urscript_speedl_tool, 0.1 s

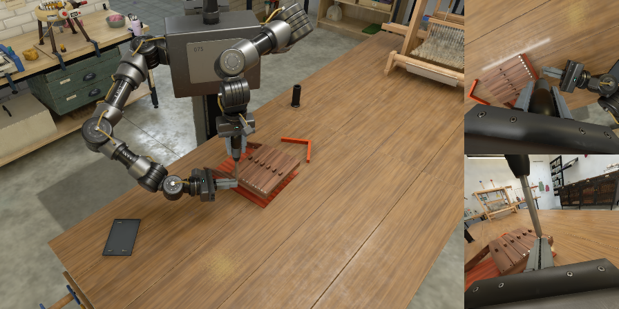R -17 881 846, 98 9 17, 17 0 -99, 2. L -6 727 847, 0 100 0, -98 0 -17, 35. Base. Camera 1008, -2 66 75, 100 3 0

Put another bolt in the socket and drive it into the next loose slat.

speedl(in_tool([0.000, 0.000, 0.000, 0.00, 0.00, 0.00]), a=5) # right
rq_move(255) # right
speedl(in_tool([-0.001, 0.002, 0.012, 0.00, 0.00, 0.00]), a=5) # left
rq_move(198) # left
set_base([0.000, 0.000, 0.00])
